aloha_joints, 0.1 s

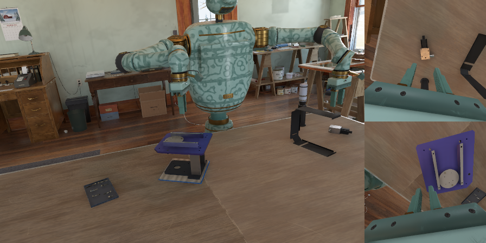R joints 82 66 -74 113 122 -114 26, 437 -331 226, 1 0 -100, 85 -53 1, 18. L joints 96 64 -106 94 115 -88 69, 477 396 147, -1 -1 -100, 24 -97 1, 44. Torso joints 330. Base. Camera 1406 -572 537, -91 22 -34, 27 96 -9
[1.681, 1.122, -1.853, 1.643, 1.999, -1.529, 1.211, 0.40, 1.427, 1.158, -1.293, 1.973, 2.137, -1.998, 0.447, 0.16, 0.330, 0.000, 0.000, 0.000]

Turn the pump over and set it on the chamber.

[1.588, 1.041, -1.853, 1.457, 1.961, -1.414, 1.245, 0.40, 1.476, 1.225, -1.299, 2.101, 2.223, -2.040, 0.539, 0.16, 0.330, 0.000, 0.000, 0.000]
